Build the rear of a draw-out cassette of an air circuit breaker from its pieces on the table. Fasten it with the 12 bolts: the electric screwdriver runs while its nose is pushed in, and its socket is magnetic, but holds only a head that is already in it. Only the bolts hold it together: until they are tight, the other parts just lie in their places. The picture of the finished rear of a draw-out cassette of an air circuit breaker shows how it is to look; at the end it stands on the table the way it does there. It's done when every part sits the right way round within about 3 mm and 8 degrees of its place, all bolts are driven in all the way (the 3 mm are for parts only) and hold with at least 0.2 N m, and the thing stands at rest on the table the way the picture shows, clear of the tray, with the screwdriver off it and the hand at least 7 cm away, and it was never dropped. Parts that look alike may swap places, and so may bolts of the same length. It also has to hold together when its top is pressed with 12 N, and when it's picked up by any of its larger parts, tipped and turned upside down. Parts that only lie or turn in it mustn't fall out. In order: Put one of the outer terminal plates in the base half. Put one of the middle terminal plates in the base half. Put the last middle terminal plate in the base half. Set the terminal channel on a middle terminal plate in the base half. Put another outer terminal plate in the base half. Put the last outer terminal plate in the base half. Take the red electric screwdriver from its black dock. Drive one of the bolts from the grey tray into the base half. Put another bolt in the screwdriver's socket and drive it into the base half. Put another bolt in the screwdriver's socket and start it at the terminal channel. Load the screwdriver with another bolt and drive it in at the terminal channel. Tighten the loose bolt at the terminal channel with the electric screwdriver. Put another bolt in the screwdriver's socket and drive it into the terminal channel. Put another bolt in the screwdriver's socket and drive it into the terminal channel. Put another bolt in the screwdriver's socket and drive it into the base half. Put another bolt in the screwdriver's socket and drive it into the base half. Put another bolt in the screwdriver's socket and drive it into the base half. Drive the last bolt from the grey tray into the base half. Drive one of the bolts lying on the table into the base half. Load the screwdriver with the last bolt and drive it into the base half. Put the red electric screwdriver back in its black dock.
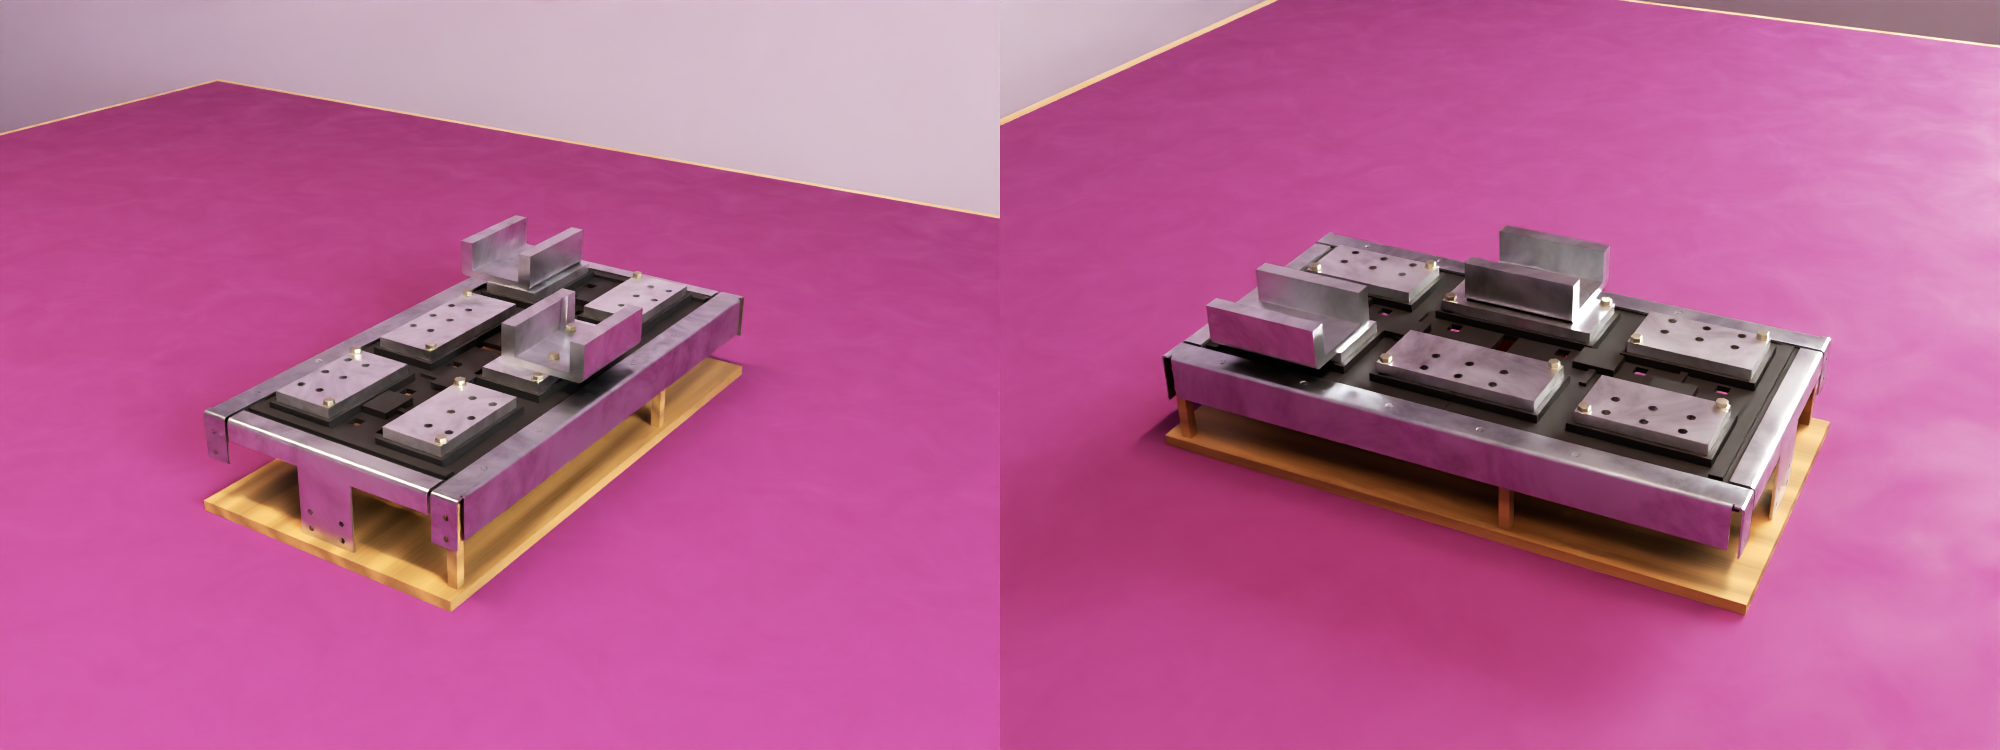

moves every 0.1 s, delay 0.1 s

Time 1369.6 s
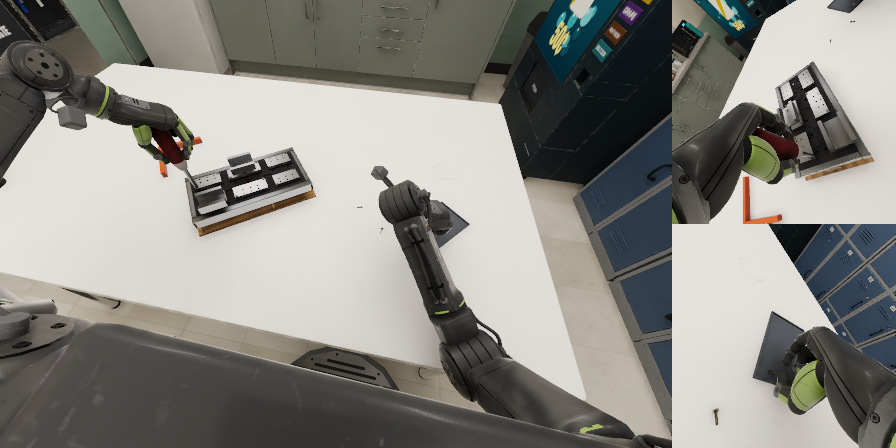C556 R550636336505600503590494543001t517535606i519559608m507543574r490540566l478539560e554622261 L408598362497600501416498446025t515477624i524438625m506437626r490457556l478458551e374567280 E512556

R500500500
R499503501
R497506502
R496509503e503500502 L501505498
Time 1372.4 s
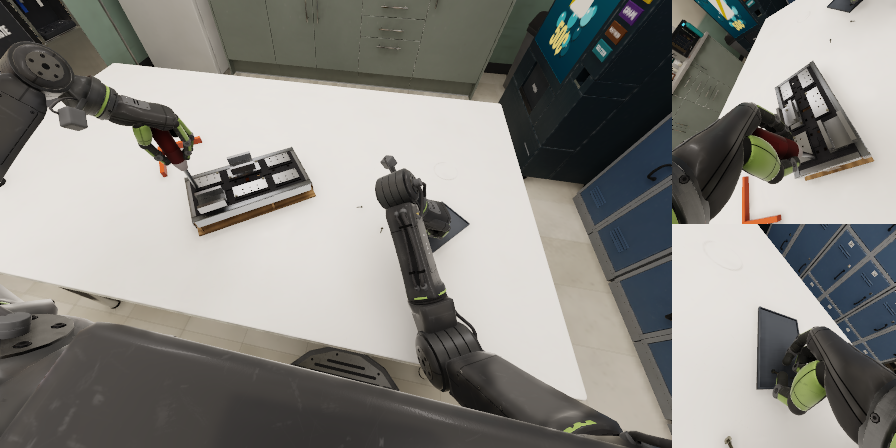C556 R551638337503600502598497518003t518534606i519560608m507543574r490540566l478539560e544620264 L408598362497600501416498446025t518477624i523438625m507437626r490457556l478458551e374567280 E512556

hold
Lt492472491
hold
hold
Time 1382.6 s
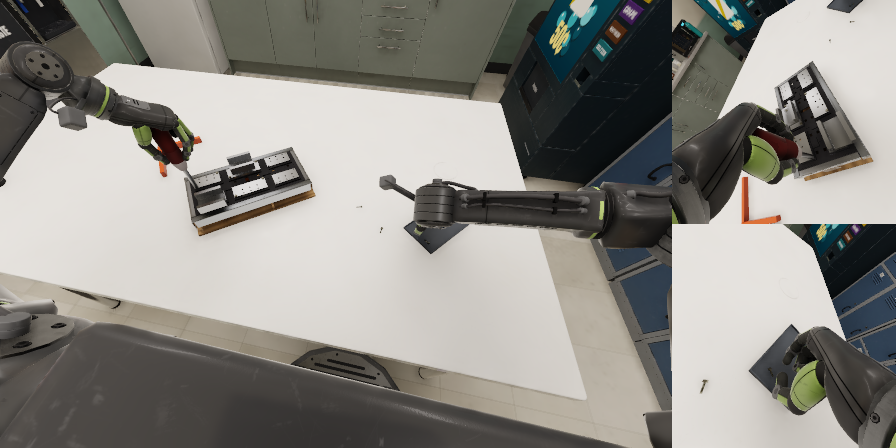C556 R551634337499600500564500577004t518533606i519561608m507543574r490540566l478539560e600558286 L408599362497600500416498446025t516478624i524439625m507436626r490457556l478458551e373568280 E512556

R500499499500513500500e481477513
R499498497500529500500 L500506499
R497495498500539500500e476507514 Lt499471491i497512496
R496498497499542500500 Le499499499
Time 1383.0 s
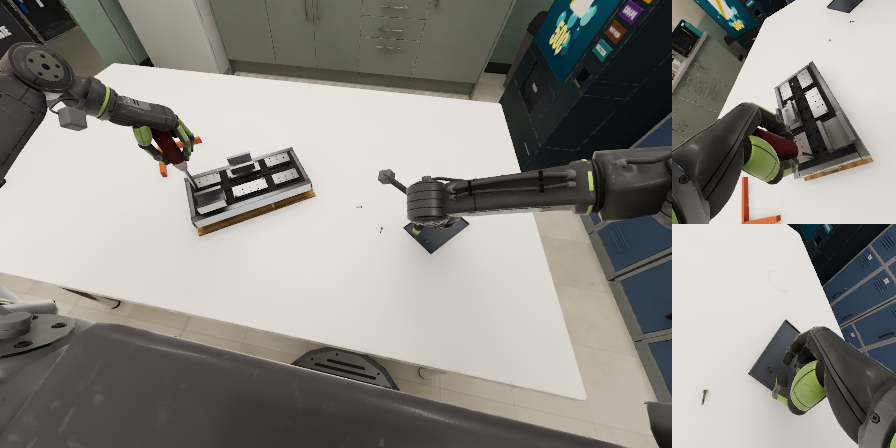C556 R551633337499600501578501562004t518533606i519561608m507543574r490540566l478539560e592548292 L408598362497600500416498446025t516478624i524439625m508436625r490457556l478458551e373568281 E512556

R496500497500541500500
R497502498500540500500 L499505499t502472491i498513495m498515493
R498507497499534500500 L500505499
R499506498500526500500 L500505499
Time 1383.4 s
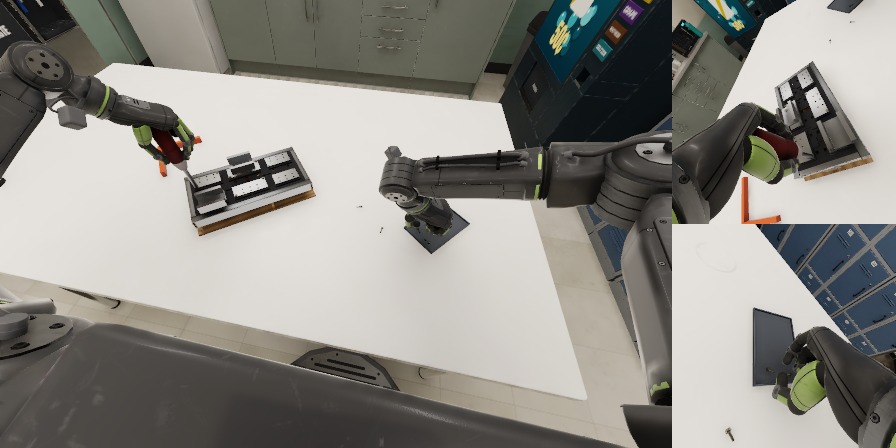C556 R550633336498600501600502505004t518533606i519561608m507543574r490540566l478539560e583554297 L408598362497600500416498446025t516478624i524439625m507436625r490457556l478458551e373567280 E512556

R500504498500516500500 Lm499515494
R500503499500508500500
R500501500500503500500 Lt500472491
hold
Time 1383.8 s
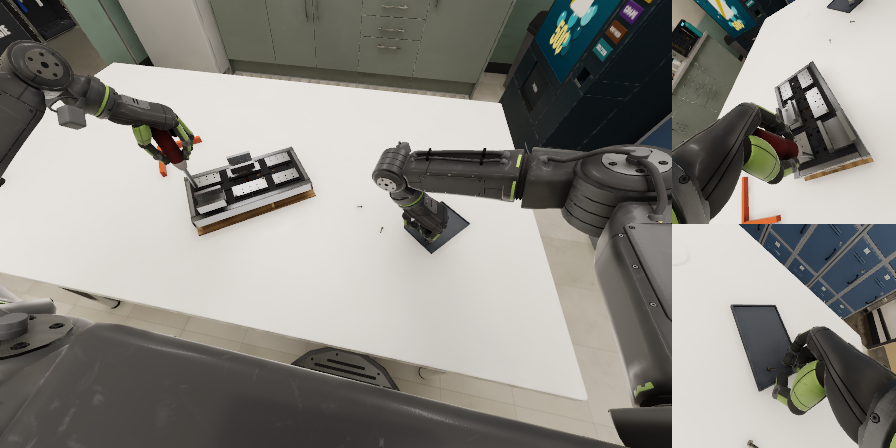C556 R549635335499600501598502478004t518533606i519561608m507543574r490540566l478539560e579558298 L408598362497600500416498446025t517477624i524439625m506437625r490457556l478458551e373567280 E512556

hold
hold
Lt499472491
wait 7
Lt498472491
hold
hold
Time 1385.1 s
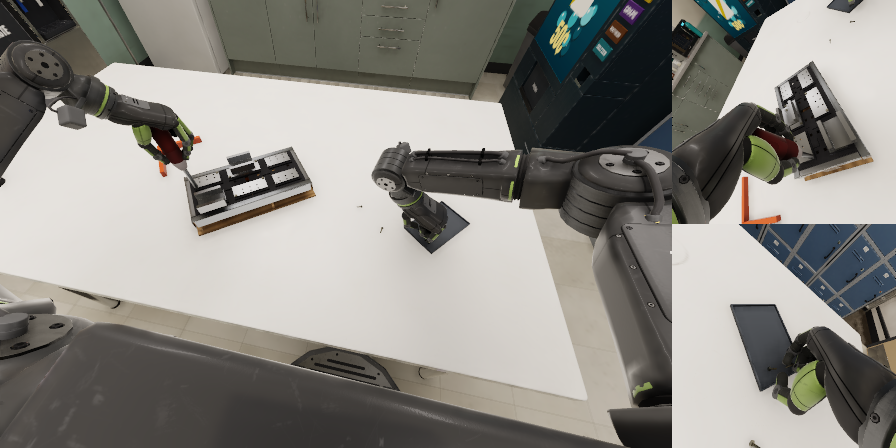C556 R549636335499600501597502477004t518533606i519561608m507543574r490540566l478539560e579558298 L408598362497600500416498446025t517477624i524439625m506437625r490457556l478458551e373567280 E512556

hold
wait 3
R501501499
R501503500500502500500
R501506502500503500500 Lt498472491
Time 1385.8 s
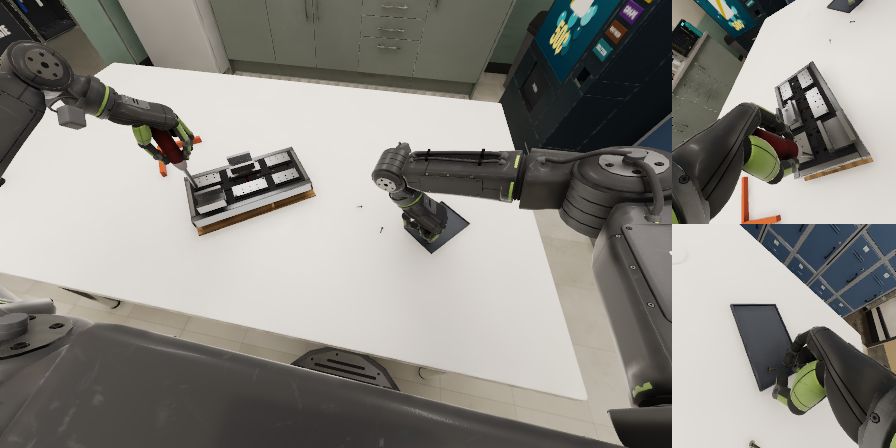C556 R549636335499600501597502477004t518533606i519561608m507543574r490540566l478539560e579559298 L408598362497600500416498446025t517477624i524439625m506437625r490457556l478458551e373567280 E512556

R501508503500504500500
R501509503500505500500
R501509502
R501506501501502500500 Lt497472491
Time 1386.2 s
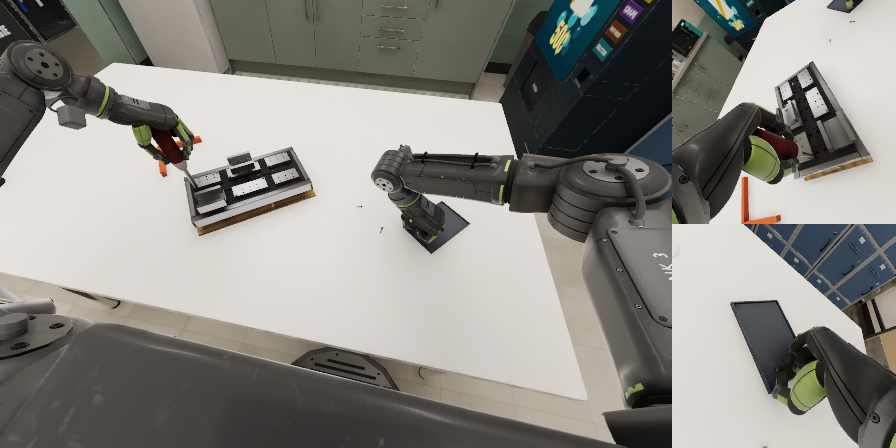C556 R550640337499600501595502470004t518533606i519561608m507543574r490540566l478539560e577561298 L408598362497600500416498446025t516477624i524439625m506437625r490457556l478458551e373567280 E512556

R501503500
R500502500500500500500
Ri499501500
hold
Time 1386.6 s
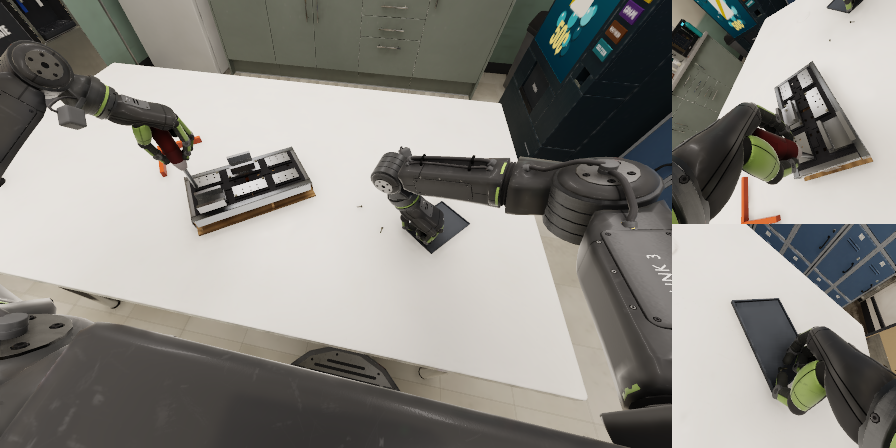C556 R550641337499600501595501469004t518533606i519561607m507543574r490540566l478539560e577563299 L408598362497600500416498446025t516477624i524439625m506436626r490457556l478458551e373567281 E512556

Li497514495
hold
Ri499501501
hold
R500502499t499499500
hold
Rt500499500i499502502
Rt500501500i500500501
R500503499t500504499i500497499m500500498r500500498l501500498
Rt501506498i501495498m500500497r500500497l501500497
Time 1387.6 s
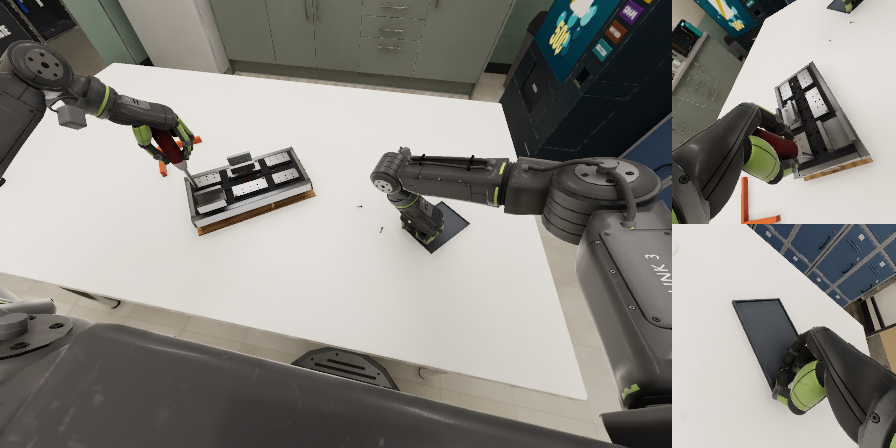C556 R550642337499600501595501469004t518533606i518561607m507543574r490540566l478539560e576563299 L408598362497600500416498446025t516477624i524439625m506436626r490457556l478458551e373567281 E512556

Rm500500497
Rt500504498m500500497r500500497l501500497 Lt497472492
Rt500503499i500498500m500500497r500500497
Ri500498500m500500497l500500497
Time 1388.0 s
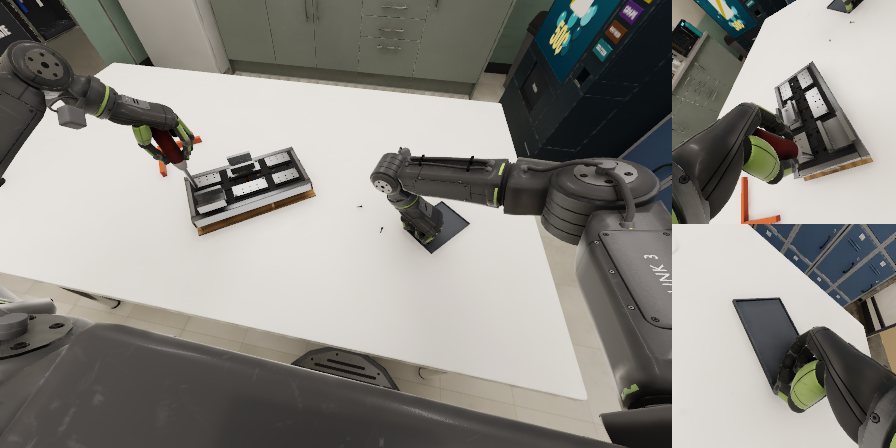C556 R550642337499600501595501470000t518538604i519556605m507543570r490540563l479539556e576563299 L408598362497600500416498446025t516478624i524439625m506436626r490457556l478458551e373567281 E512556

R501502499t500502500m500500497r500500497 Lt497472491
Rt500502500i500498501m500500497l500500498
R501503499t500501500i500499501m500500497r500501497l500501498
Rt500500501i500500502
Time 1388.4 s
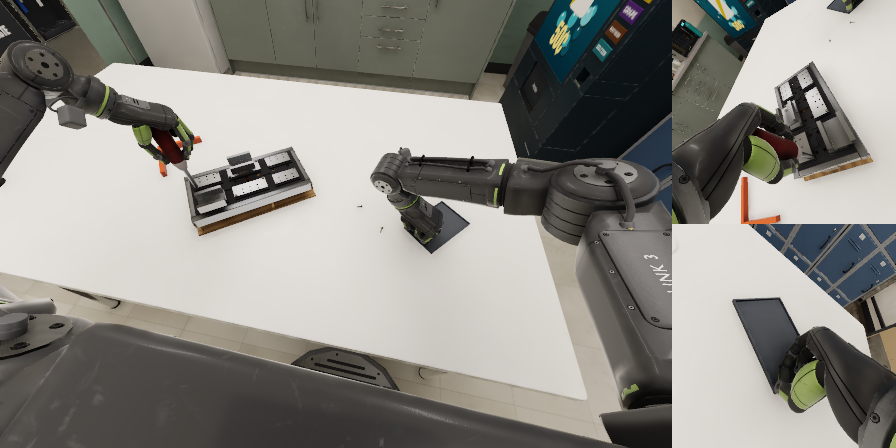C556 R550642337499600501595501470000t518540604i519555605m507543566r490540559l479539554e576563299 L408598362497600500416498446025t516478624i524439625m506436626r490457556l478458551e373567281 E512556

R500503499i500501502m500501499
R500502499t500501500r499502500l500501500
Ri500500501m500501501
Rt500502500
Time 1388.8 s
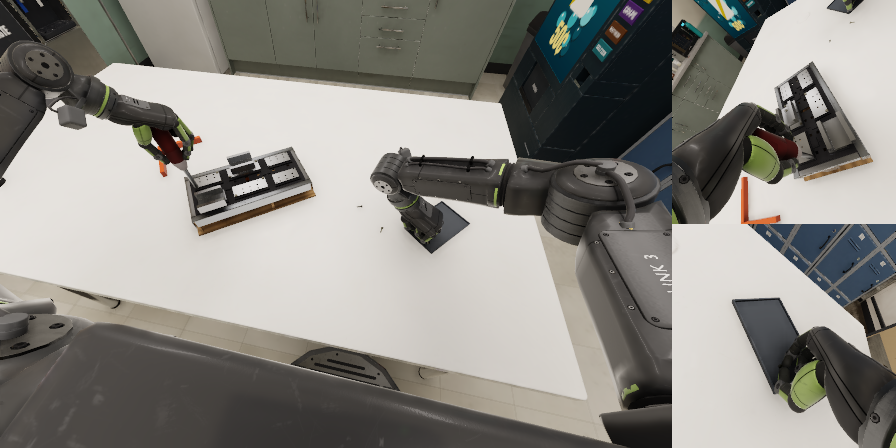C556 R550642337499600501595501469000t518540605i519554605m507544565r490541558l479540552e576563299 L408598362497600500416498446025t516478624i524439625m506436626r490457556l478458551e374567281 E512556

R500503499i500499501r500500501l500500501
Rt500502499
hold
Rt500503499i500498500 Lt496472491
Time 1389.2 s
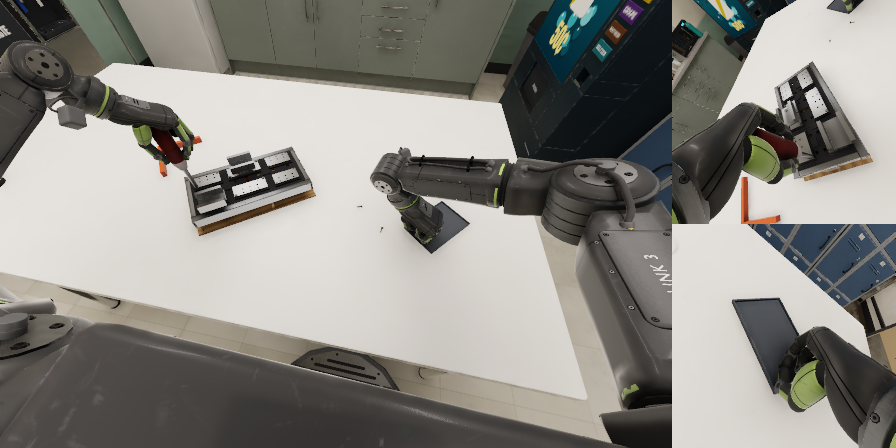C556 R550642337499600501595501469000t518540605i519554605m507544566r490542559l478541553e576563299 L408598362497600500416498446025t516478624i524439625m506436626r490457556l478458551e373567281 E512556

Rr500500499l500500499
Ri500497500m500500499r500501498
Rt500504498m500500498l500501498
Rr500501498
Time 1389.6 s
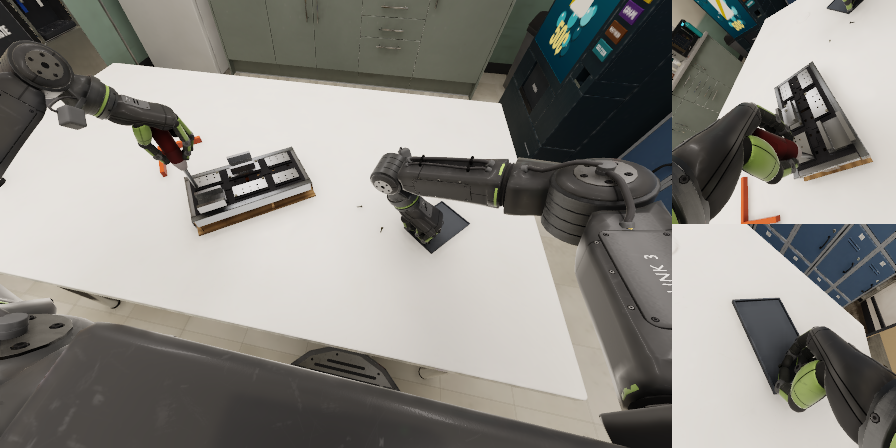C556 R550642337499600501595501469000t518540605i519554605m507544565r490542558l478541553e576563299 L408598362497600500416498446025t515478624i524439625m506436626r490457556l478458551e373567281 E512556

R500503499
R500501499m500501499
R500499499
R501495499t500503499r500500499
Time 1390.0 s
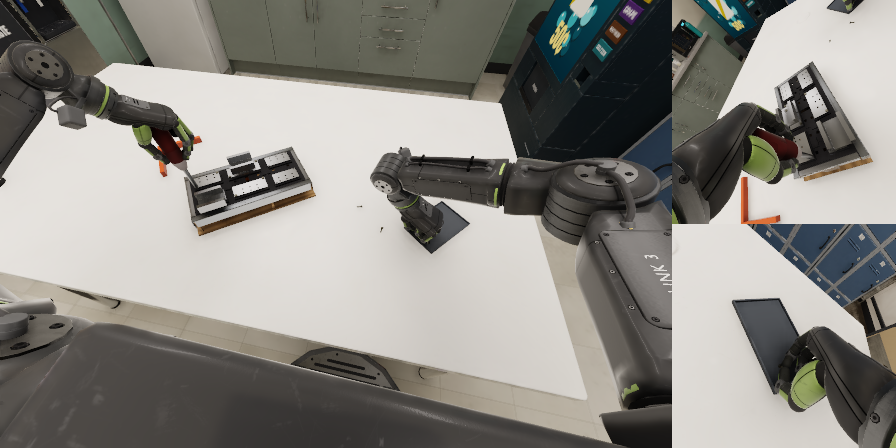C556 R550642337499600501595501470000t518541605i519554606m507545563r490543556l478542551e576563299 L408598362497600500416498446025t515478624i524439625m506436626r490457556l478458551e373567281 E512556

R501491499
R501490499
R501492499t501503499i501496498
R501495499
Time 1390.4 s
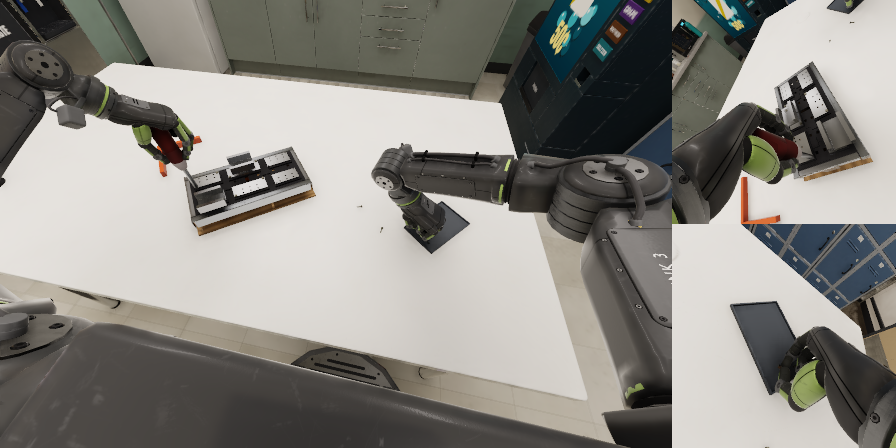C556 R550639337499600501595501470000t518541605i519554607m507545563r490543556l478542551e577562298 L408598362497600500416498446025t515478624i524439625m506436626r490457556l478458551e373567281 E512556

hold
hold
R500499500
hold
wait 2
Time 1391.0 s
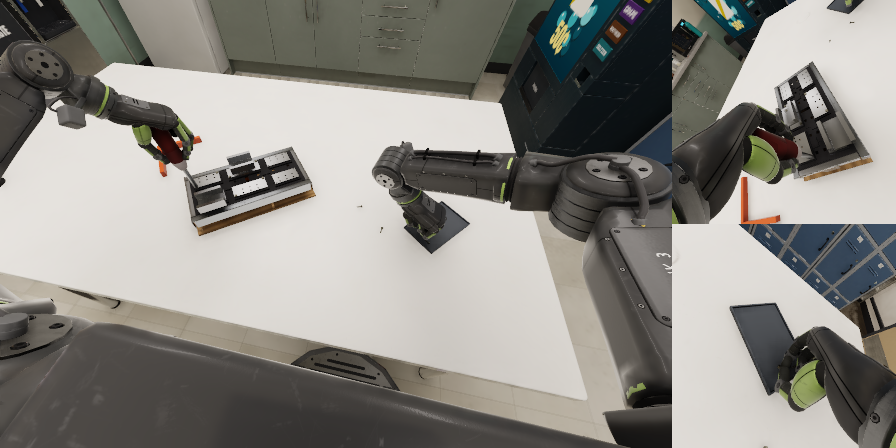C556 R550638337499600501595502470000t518541605i519554607m507545563r490543556l478542551e578561298 L408598362497600500416498446025t515478624i524439625m506436626r490457556l478458551e373567281 E512556

hold
Rt500503499
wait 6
L500503499t496475493i498513496m500513495
L501499498t496478494i498511496m500512495
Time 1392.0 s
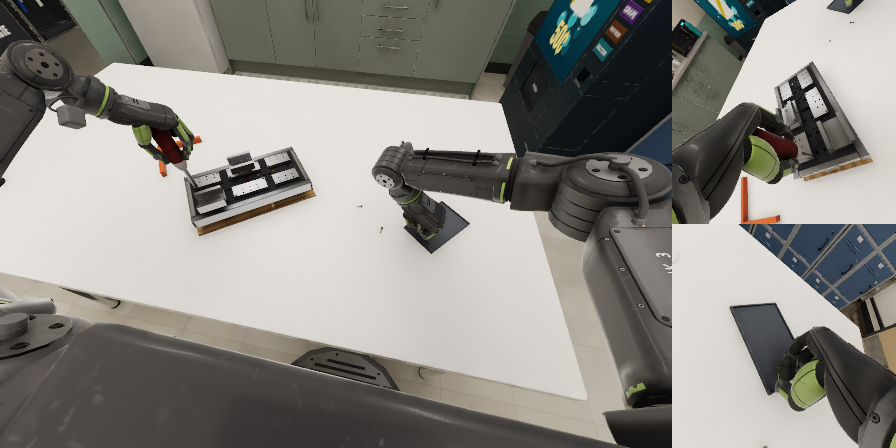C556 R550638337499600501595501470000t518541605i519554607m507545563r490543556l478542551e578561298 L408598362497600500416498446025t515478624i524439625m506436626r490457556l478458551e373567281 E512556

L501499498t498490498i499505498m500506498
Lt501500500i500499500m499500500
Lt500502500i500497500m499498500
Lt500504500i500496500m500496500
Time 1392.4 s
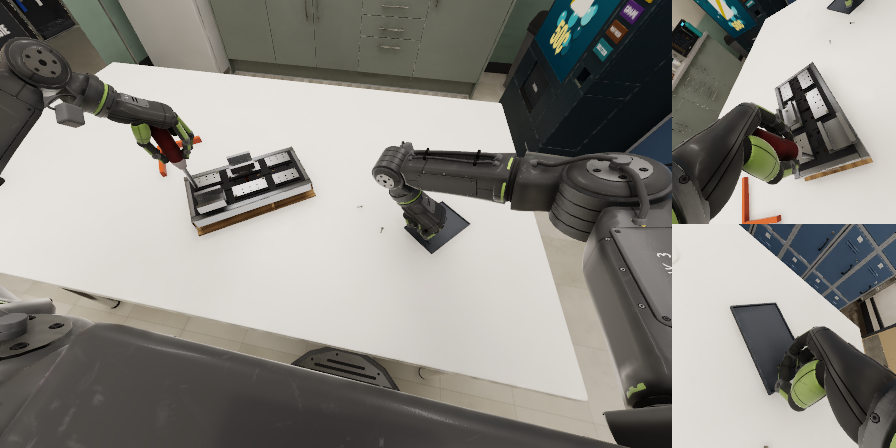C556 R550638337499600501595501470000t518541605i519554607m507545563r490543556l478542551e578561298 L408597361497600500416498446028t516479624i524438625m506435626r490457556l478458551e373567280 E512556

Lt499504500i500491500m500492500r500501502l500501502
Li499491500r500504505l500501503
Lt499501500i500494500r500502508l501502506
Lt499499500m500499499
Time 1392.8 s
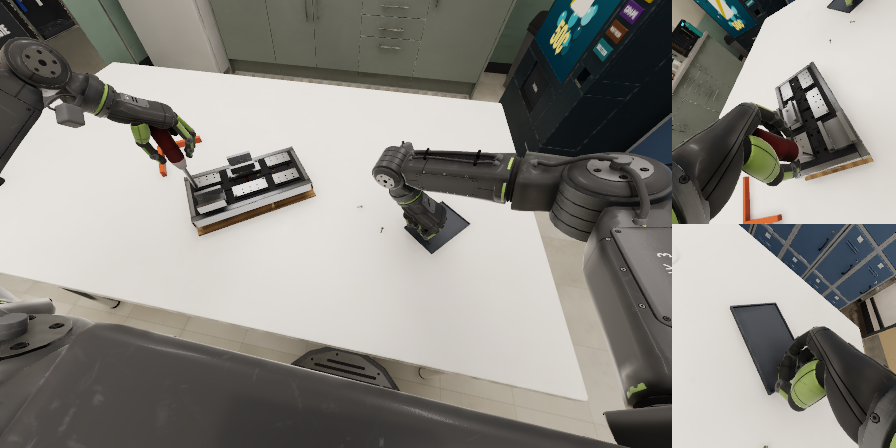C556 R550638337499600501595501470000t518541605i519554607m507545563r490543556l478542551e578561298 L408597361497600501416498446039t516483624i524430625m506429626r490458558l478459552e373566280 E512556

Lt499498500r501501506l500500503
Ri500496497 L500502499499500502500r501500507l500500502
Lt499498500r500500508l500500502
Ri501496497 L500502498498500502500r500499507l501501502
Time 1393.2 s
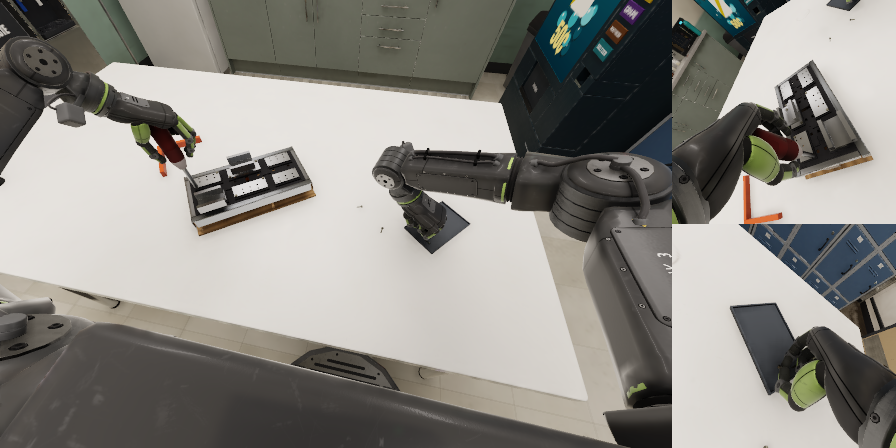C556 R550638337499600501595501470000t518541605i519554607m507545563r490543556l478542551e578561298 L408597361495600500416496446039t515482624i524428625m506428625r490460566l478460558e374567280 E512556

L500502498t500499500i500501500r500499503
Li500505500m500504500r500500497
Lr500500496
Li500505500m500504500r500500496
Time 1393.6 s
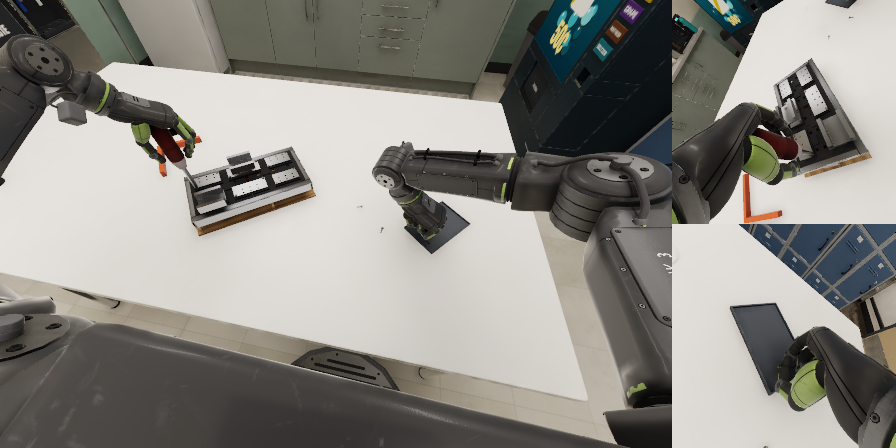C556 R550638337499600501595501470000t518541605i519554607m507545563r490543556l478542551e578561298 L407597361494600499416494446037t515482624i524431625m506429625r490460569l479461559e374567281 E512556

Li500505500m500504500
Li500505500m500504500
Li499500500m500502500
Lt501492499i499502499m500502499r500500498
Lt501486498i499505498m500504498r500500497l500500498
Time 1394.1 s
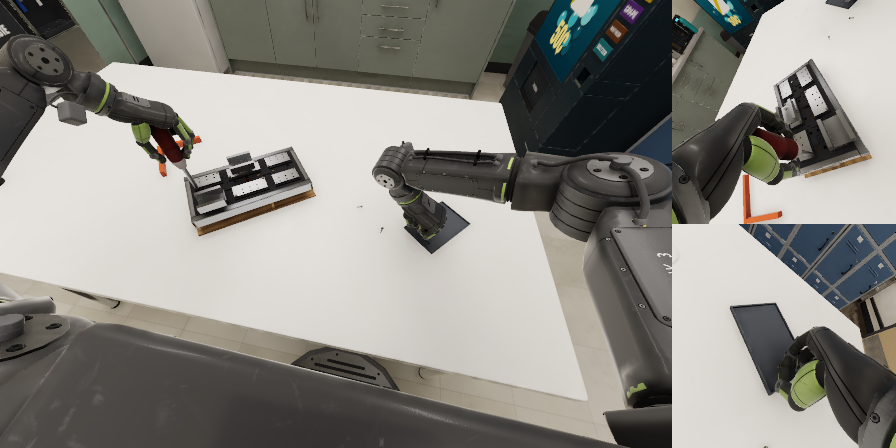C556 R550638337499600501595501470000t518541605i519554607m507545563r490543556l478542551e578561298 L408597361494600499416495446033t515481624i524434626m506433625r490460567l479461559e374567281 E512556

Lt501482496i499509497m500507497
Rt500502500 Lt500486497m500508497r500500497l501500497
Lt500486497i498510498m499509497r500500497
Lr500500497l501499497
Lr500500497
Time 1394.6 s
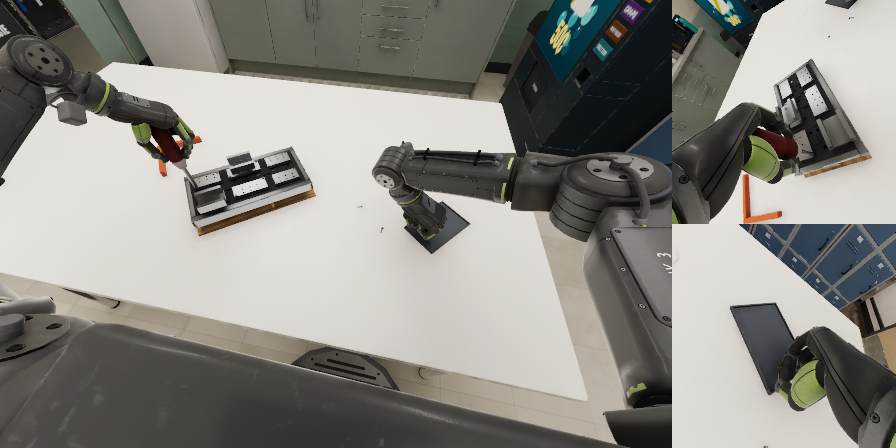C556 R550638337499600501595501470000t518541606i519554607m507545563r490543556l478542551e578561298 L407597361494600499416495446027t515476624i524435625m506434625r490460565l479461556e374567281 E512556

Li499509497r500500497l500500498
Lr500500497l500500498
Lr500500497l500500498
Lr500500497l500499498
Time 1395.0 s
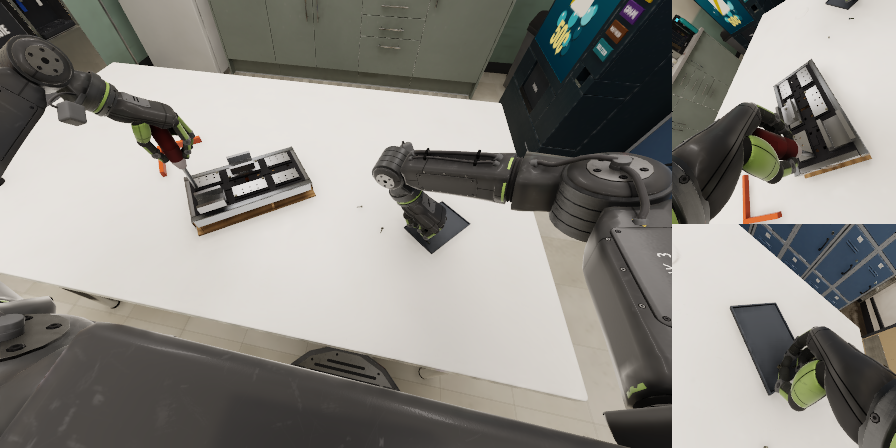C556 R550638337499600501595501470000t518541606i519554607m507545563r490543556l478542551e578561298 L408597361494600499416495446026t515477624i524436625m505434625r490460563l479460554e374567281 E512556

Ll500499498
Lt499486497r500500497
Ll500499499
Lr500500497
hold
Lr500499497
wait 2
